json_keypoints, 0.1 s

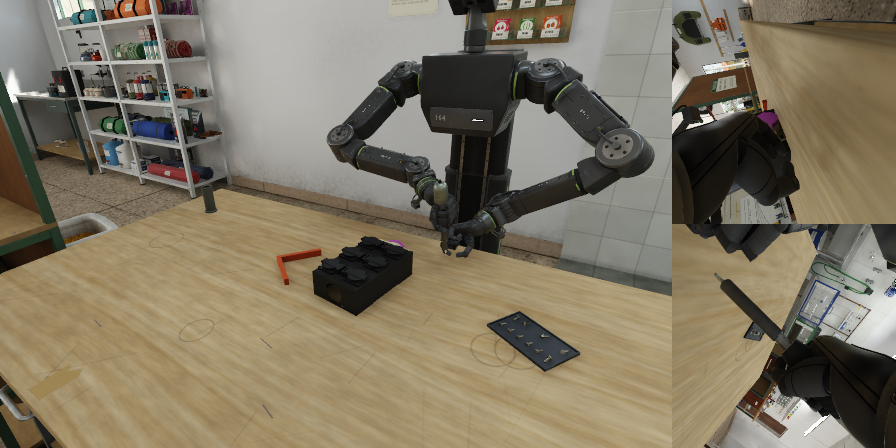R 507 101 156, 93 15 -34, -20 98 -10, 0, tips 31 55 85, 16 28 63, 5 26 63, -7 22 60, -18 23 59. L 401 108 28, 83 5 -56, -7 100 -1, 4, tips 15 -28 90, 15 -51 92, 5 -37 62, -9 -34 55, -18 -33 48. Base. Camera 1338 426 577, -72 -55 -42, -59 81 -5
{"right": {"points": [395.5, 82.9, 197.6, 508.7, 91.3, 157.3, 504.7, 110.8, 155.3], "thumb": [30.7, 54.9, 85.2], "index": [16.2, 27.8, 62.8], "middle": [4.6, 26.2, 62.7], "ring": [-7.2, 22.5, 60.1], "little": [-17.6, 22.5, 59.3]}, "left": {"points": [301.2, 101.6, 95.2, 399.9, 119.9, 28.3, 401.5, 96.1, 28.5], "thumb": [14.7, -27.5, 90.2], "index": [14.9, -51.3, 92.0], "middle": [4.8, -36.7, 62.0], "ring": [-8.7, -33.7, 55.4], "little": [-18.3, -33.2, 48.5]}, "base": [0.0, 0.0, 0.000]}

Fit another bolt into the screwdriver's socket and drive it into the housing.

{"right": {"points": [417.1, 64.1, 243.5, 532.0, 65.3, 207.6, 529.3, 85.0, 205.4], "thumb": [28.6, 59.1, 83.1], "index": [17.3, 36.7, 44.9], "middle": [4.9, 38.3, 46.9], "ring": [-8.4, 36.5, 42.2], "little": [-17.6, 33.4, 39.1]}, "left": {"points": [333.7, 110.9, 115.5, 414.1, 149.6, 34.5, 421.9, 127.6, 35.0], "thumb": [14.8, -28.0, 90.3], "index": [14.8, -51.1, 91.9], "middle": [4.7, -36.9, 62.3], "ring": [-8.7, -33.7, 55.5], "little": [-18.2, -33.3, 49.2]}, "base": [0.0, 0.1, 0.000]}
